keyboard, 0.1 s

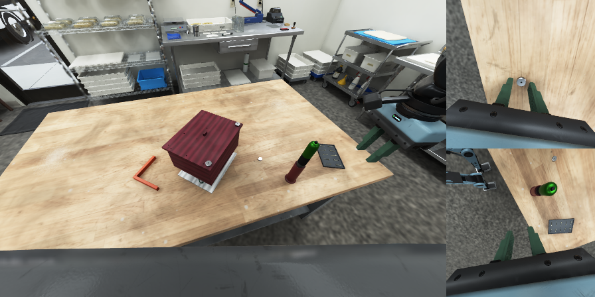R 367 292 235, 0 100 0, -2 0 100, 30. L -665 569 15, 1 100 0, -2 0 100, 32. Base. Camera 1354, 0 77 64, 100 0 0

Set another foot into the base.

L> f3
